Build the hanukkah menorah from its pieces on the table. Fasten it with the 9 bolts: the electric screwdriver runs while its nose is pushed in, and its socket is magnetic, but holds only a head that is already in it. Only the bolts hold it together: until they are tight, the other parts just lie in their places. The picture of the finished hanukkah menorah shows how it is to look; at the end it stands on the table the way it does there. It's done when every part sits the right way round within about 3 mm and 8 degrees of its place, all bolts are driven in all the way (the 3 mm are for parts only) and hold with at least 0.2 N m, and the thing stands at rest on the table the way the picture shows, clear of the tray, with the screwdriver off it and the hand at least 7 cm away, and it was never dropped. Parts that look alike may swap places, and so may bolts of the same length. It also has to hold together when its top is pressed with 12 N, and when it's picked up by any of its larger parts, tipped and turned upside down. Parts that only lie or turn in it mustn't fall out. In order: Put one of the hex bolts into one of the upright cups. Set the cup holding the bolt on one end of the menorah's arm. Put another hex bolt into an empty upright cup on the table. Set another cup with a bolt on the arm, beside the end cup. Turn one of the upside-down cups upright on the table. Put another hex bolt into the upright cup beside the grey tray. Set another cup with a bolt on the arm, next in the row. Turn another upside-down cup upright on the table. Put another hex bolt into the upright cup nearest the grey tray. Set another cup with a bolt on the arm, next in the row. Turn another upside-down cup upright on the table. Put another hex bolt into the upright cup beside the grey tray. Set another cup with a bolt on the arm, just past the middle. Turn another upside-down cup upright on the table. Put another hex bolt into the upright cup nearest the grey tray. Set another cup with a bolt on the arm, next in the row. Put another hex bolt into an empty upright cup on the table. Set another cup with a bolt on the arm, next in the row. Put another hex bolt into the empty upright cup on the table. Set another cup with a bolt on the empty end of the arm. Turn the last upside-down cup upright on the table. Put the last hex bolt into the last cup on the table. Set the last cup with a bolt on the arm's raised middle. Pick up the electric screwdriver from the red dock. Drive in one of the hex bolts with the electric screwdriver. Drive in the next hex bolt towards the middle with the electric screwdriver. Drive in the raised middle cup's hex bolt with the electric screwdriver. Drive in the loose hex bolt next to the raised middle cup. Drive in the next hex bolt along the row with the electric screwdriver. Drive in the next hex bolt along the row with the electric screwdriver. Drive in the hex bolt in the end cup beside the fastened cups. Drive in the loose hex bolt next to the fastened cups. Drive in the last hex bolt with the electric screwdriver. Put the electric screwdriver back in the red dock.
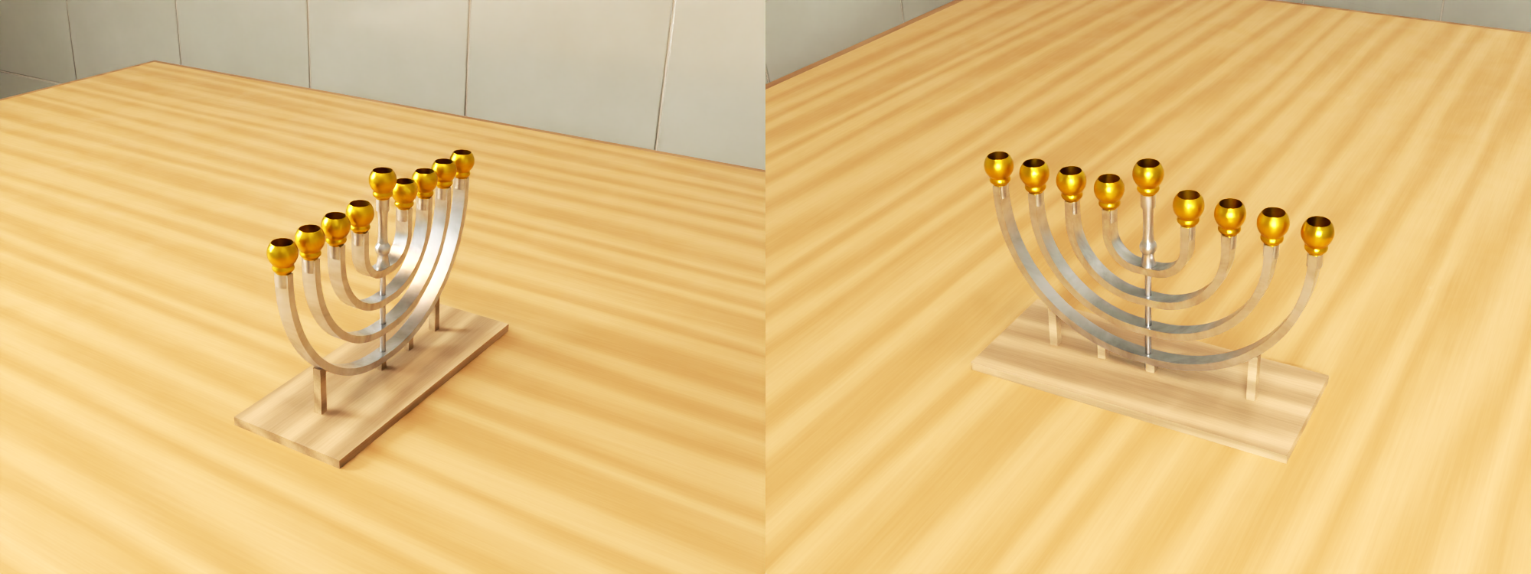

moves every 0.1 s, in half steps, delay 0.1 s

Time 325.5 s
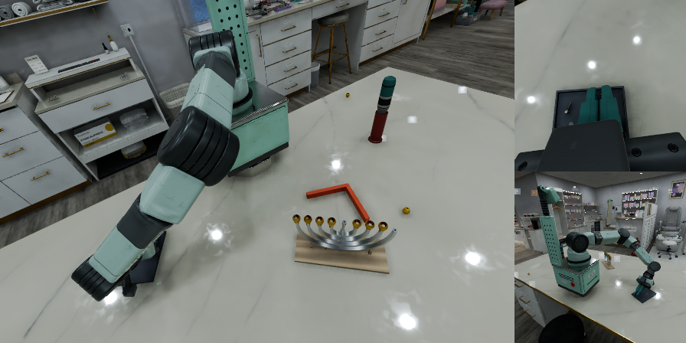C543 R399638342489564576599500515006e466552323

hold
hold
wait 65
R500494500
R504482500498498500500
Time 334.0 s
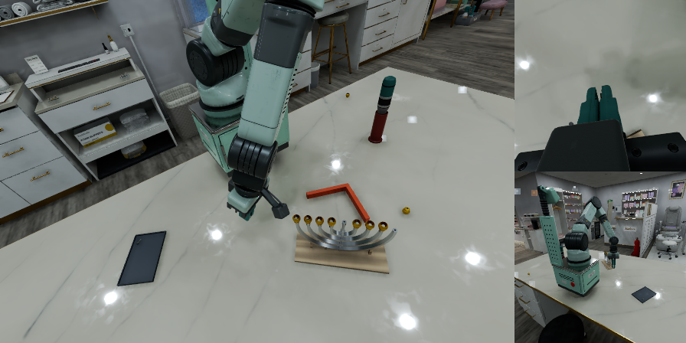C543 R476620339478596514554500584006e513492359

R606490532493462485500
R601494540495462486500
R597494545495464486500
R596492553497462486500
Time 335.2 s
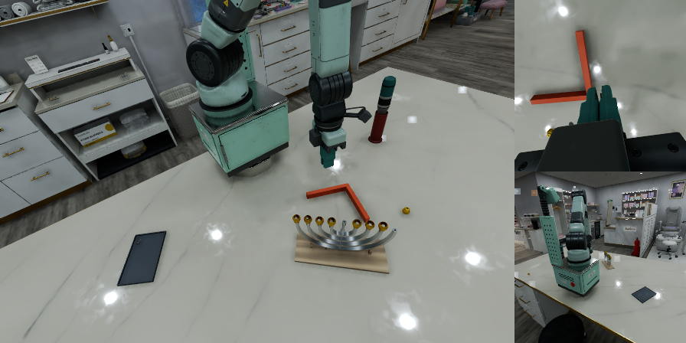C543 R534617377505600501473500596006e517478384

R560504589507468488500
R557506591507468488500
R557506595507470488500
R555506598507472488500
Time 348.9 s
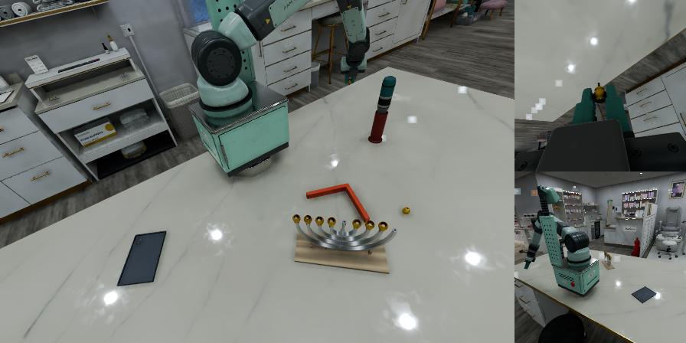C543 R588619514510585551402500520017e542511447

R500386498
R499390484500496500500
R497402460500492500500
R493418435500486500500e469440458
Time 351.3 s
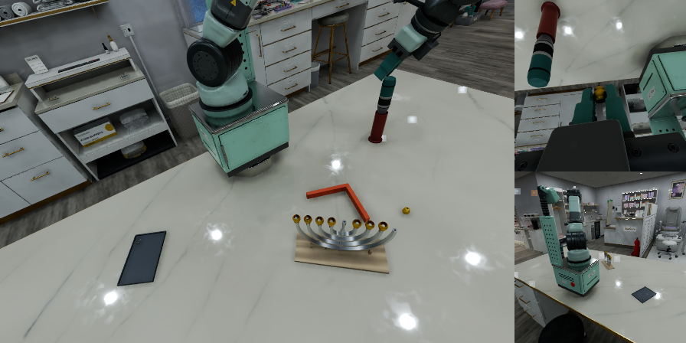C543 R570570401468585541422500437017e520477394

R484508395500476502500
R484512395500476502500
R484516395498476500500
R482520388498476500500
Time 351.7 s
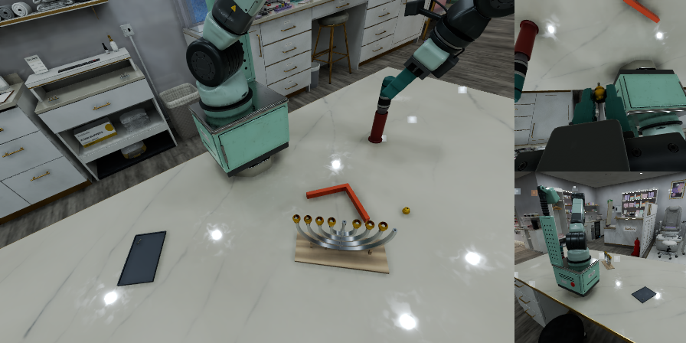C543 R566572378460585535434500425017e522482385

R484522391500476500500
R484528389500476500500
R484530391500474500500
R486532393498474500500
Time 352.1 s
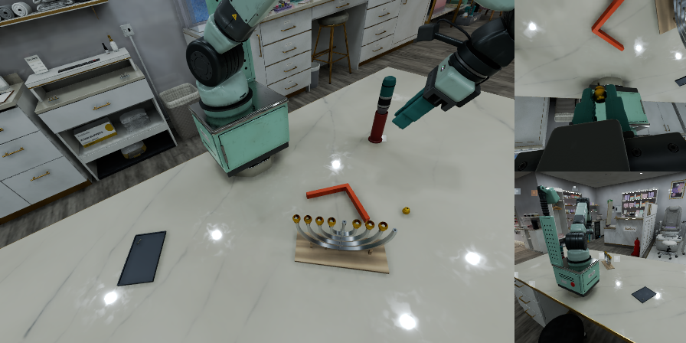C543 R563577355455585527448500414017e524490375

R486532393498476500500
R486532397498478500500
R484536396500478500500
R485544401500478500500
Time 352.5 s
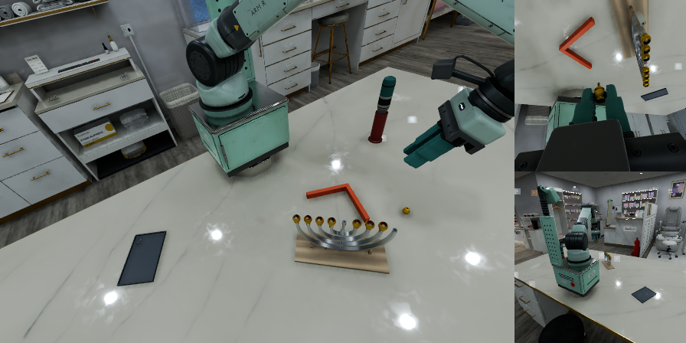C543 R559584332451585519464500407017e526501366

R485556405498478500500
R489564427498482500500
R493566459500490500500
R497560484
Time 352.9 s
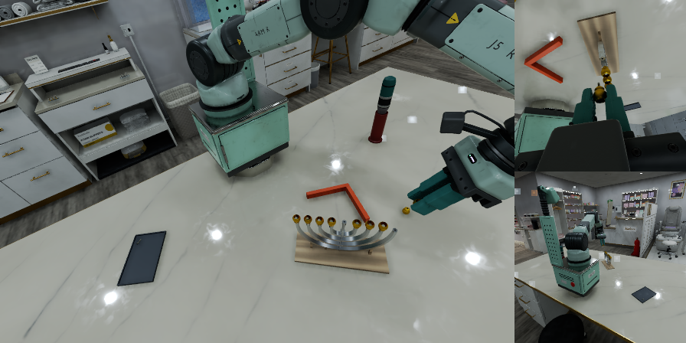C543 R556595315449585512477500403017e528515357

R498542494498498500500
R500522498
R502510502
hold
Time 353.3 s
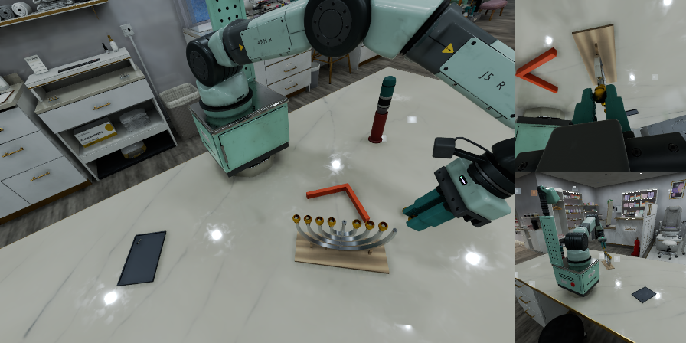C543 R556603313449585511479500402017e529521355

hold
R500498500
hold
hold
hold
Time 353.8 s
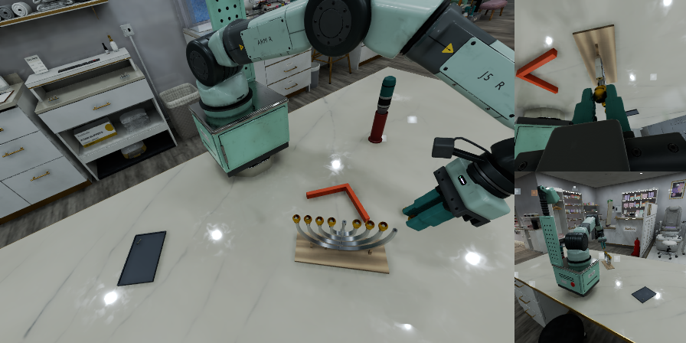C543 R556603314449585511479499402017e529521356

hold
R496502500
R488502503500500498500
R480506504
R473508506
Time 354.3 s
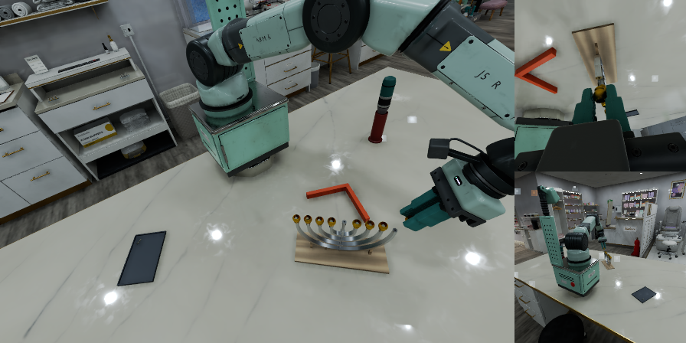C543 R554604314449586511479500402017e528520356

R478514504
R488518503
R496520502
R500516500
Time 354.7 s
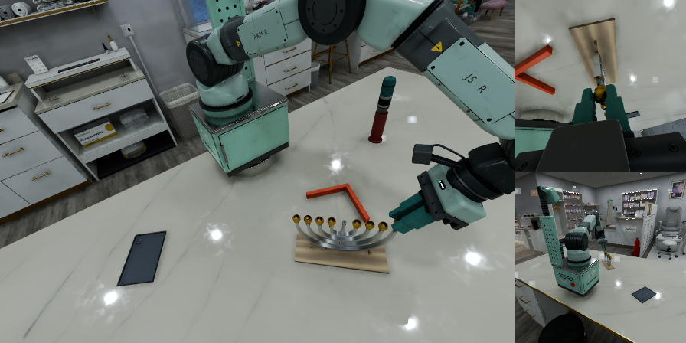C543 R551607315449586511479500402017e527517355

R502512500
R504508500
R502504498
R498500498
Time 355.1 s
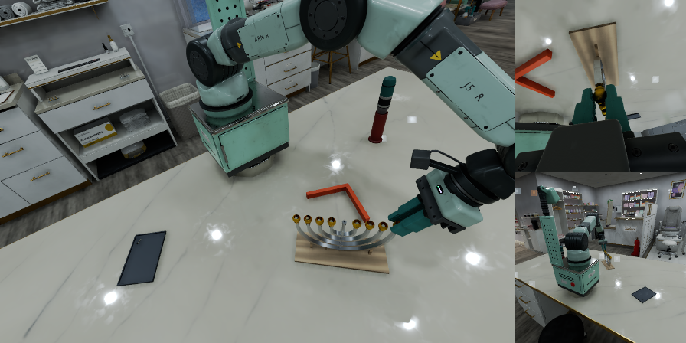C543 R551609315449586511479500402017e527519355

R496500500
R496500502
R498500504
R502500504
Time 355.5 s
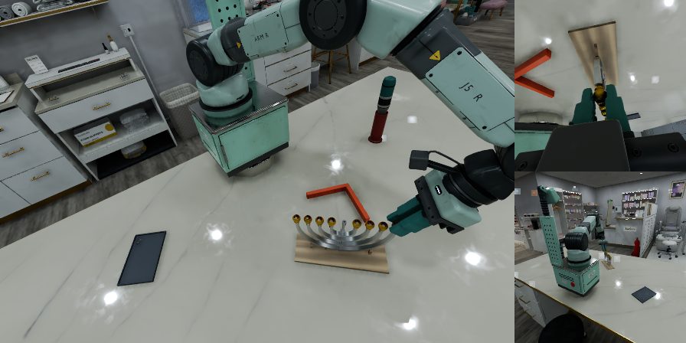C543 R550609315449585511479500402017e527518355

R506500500
hold
R502502496
R498502496
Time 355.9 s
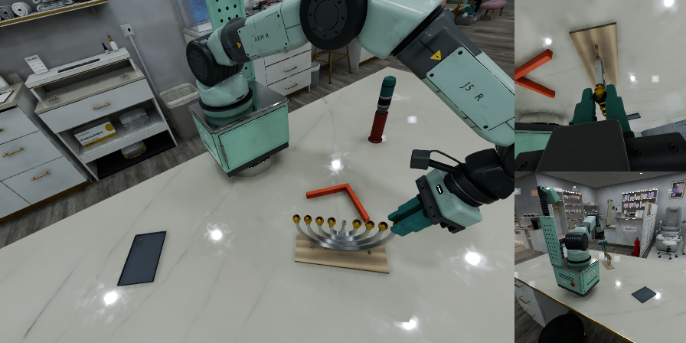C543 R551609315449586511479500402017e527519355

R496502498
R498502502
hold
R500500502500500500514
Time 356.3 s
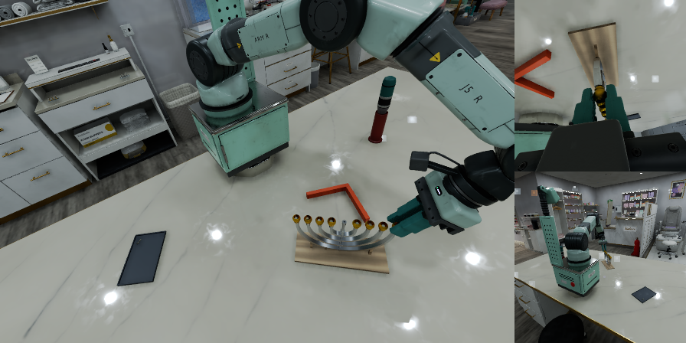C543 R551610315449586511479500402017e527519355

R500500500
hold
hold
hold
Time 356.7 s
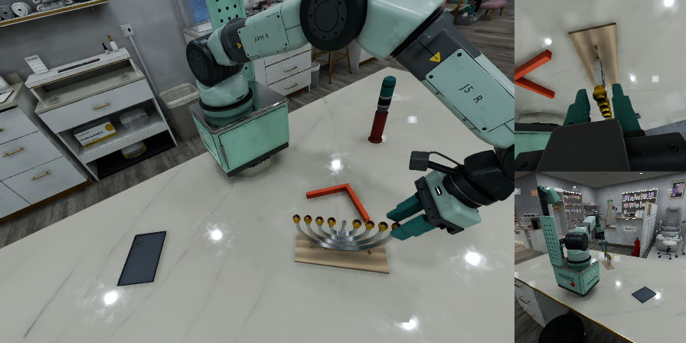C543 R551610315449586511479500402031e527519355

hold
hold
hold
hold
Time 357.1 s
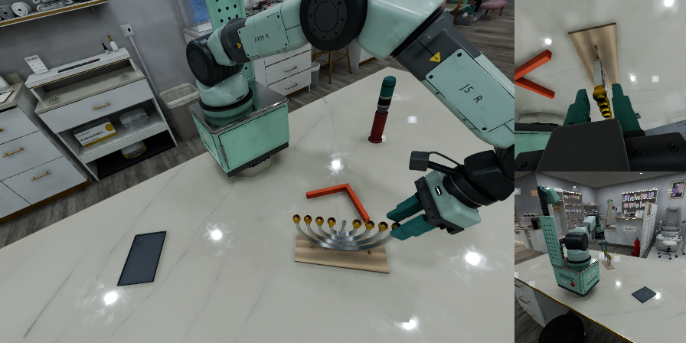C543 R551610315449586511479500402031e527519355

hold
hold
hold
hold
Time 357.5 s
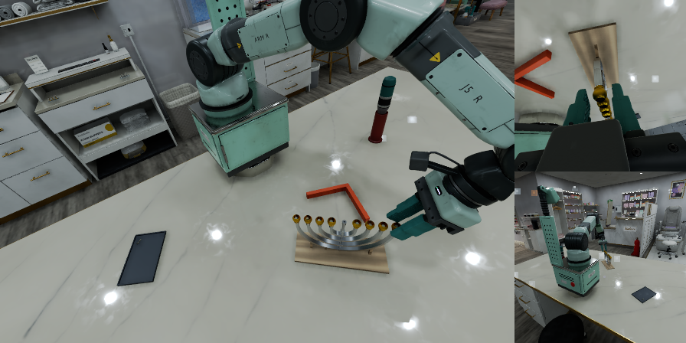C543 R551610315449586511479500402031e527519355

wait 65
R500498500
R504488498
R510474499500500498500
R519458509499498492500
R528454524497496484500
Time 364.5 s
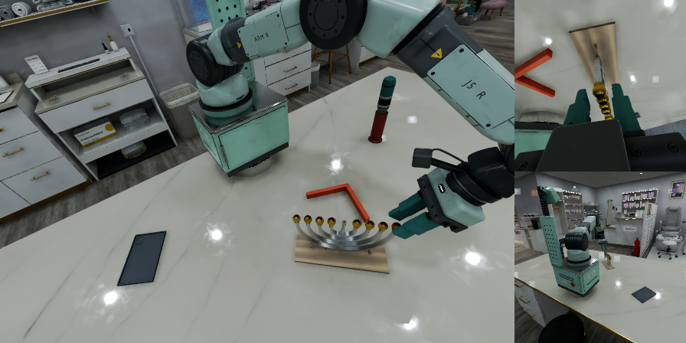C543 R552607315450586511479500402031e527518355

R539492545496492472500e490432531
R548542560493490461503
R551570568493488455500
R553576572494488451500
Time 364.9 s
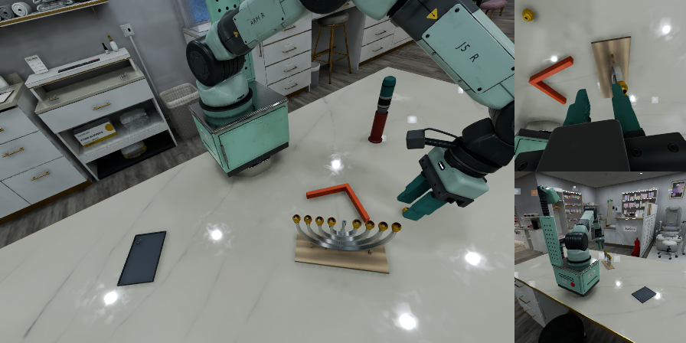C543 R559606323466594506484500401031e525506361

R551574570495488454496
R549572570495488456500
R538566557497490462500
R527552538498492470500
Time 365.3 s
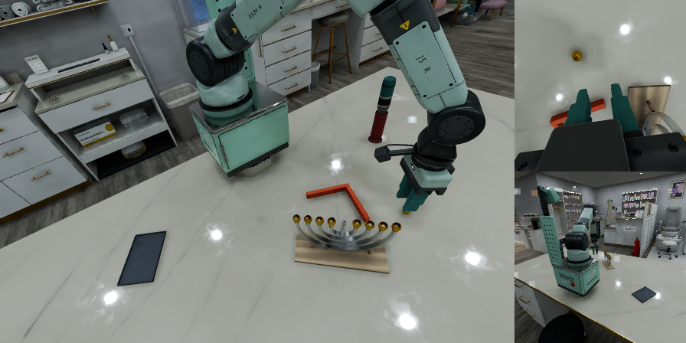C543 R570622338499600500493500400029e524501363

R518542523499496482500
R509528509501498492500
R502518502
R500506498500500498500
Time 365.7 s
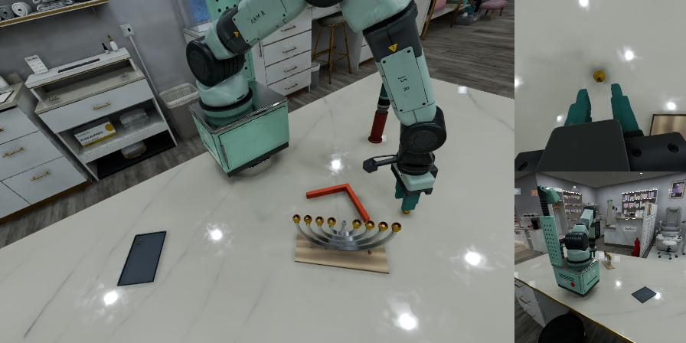C543 R575631344513599500497500400029e525505361

R500500500
hold
hold
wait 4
R502504500
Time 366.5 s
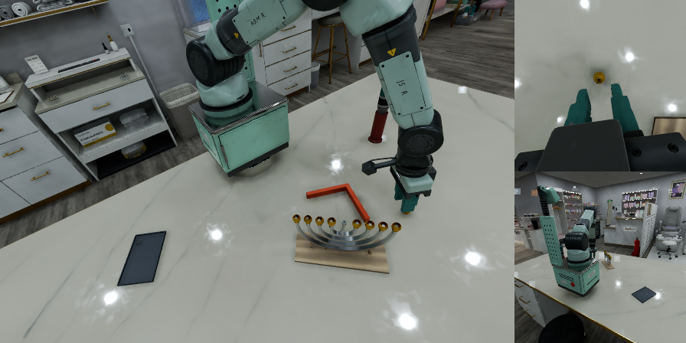C543 R575632344514599500497500400029e525505361

R502512500
R504522500
R504526498
R504526498
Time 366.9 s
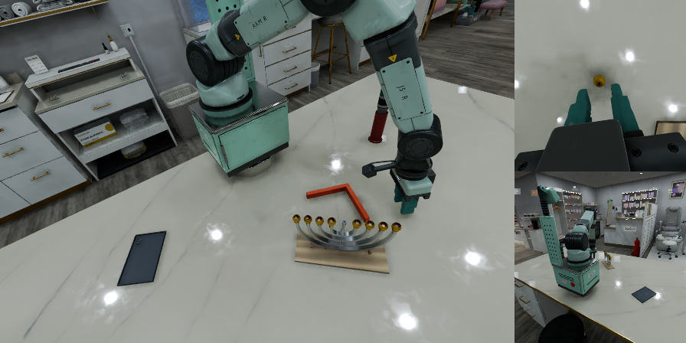C543 R575635344514599500497500400029e526507360

R504522500
R504520502
R504516500
R502512500500500502485
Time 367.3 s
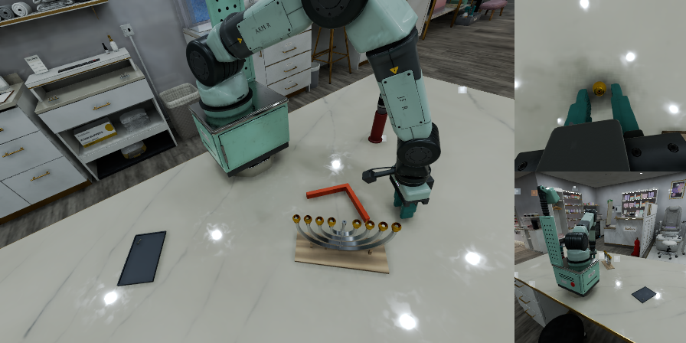C543 R576640344514599500497500400029e528511360

R500506500
R500502500500500500500
hold
hold
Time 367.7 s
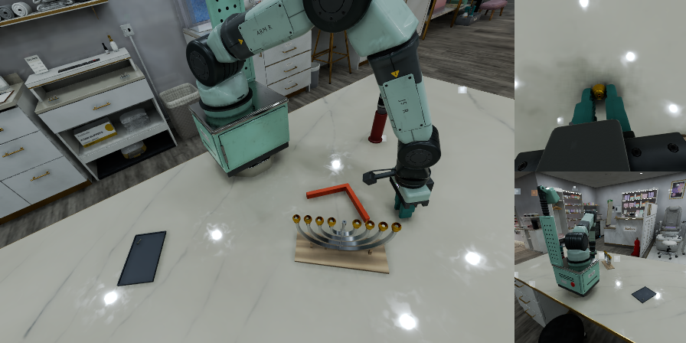C543 R576641344513599500497500400017e529513360

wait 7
R500490500
R500476502
R500450500
R500422500
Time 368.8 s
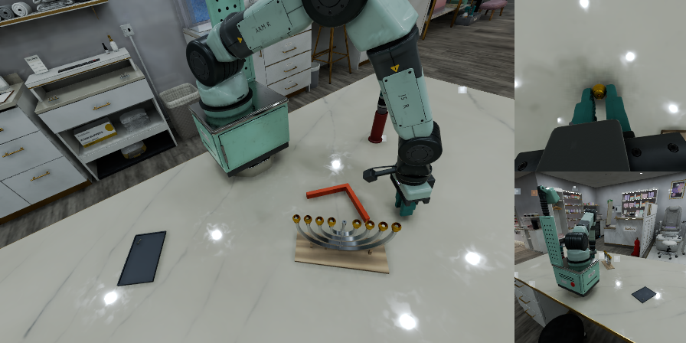C543 R576638344513599500497500400017e528511360

R500402498
R500392498
R500390500
R500388500
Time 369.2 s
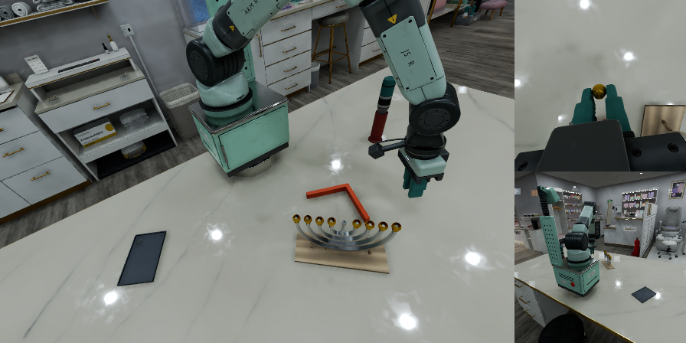C543 R576617343514599499497500400017e521497363

R486394499500504502500
R462406495500508504500
R432426491502512504500
R411452489502516506500
